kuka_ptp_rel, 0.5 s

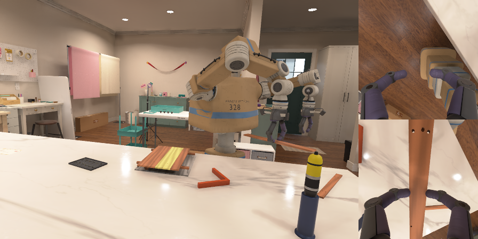R joints 123 9 -112 98 -69 28 88, 387 -117 150, -1 0 -100, 0 100 0, 29, tips 0 -23 130, 0 22 130. L joints 119 44 -103 126 -84 18 -97, 330 281 140, 0 0 -100, 4 -100 0, 44, tips 0 31 130, 0 -30 131. Torso joints 408. Base. Camera 875 -992 378, -80 58 -16, 58 81 4

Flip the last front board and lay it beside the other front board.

R: PTP_REL {A1 -4.15, A2 0.64, A3 4.93, A4 -2.10, A5 -6.04, A6 -2.42, A7 -2.89}
R: GRIP(13.7)
L: PTP_REL {A1 -0.27, A2 -0.16, A3 -0.85, A4 -0.27, A5 0.64, A6 -0.28, A7 -0.18}
L: GRIP(43.6)
SET_torso({t1 19.4})
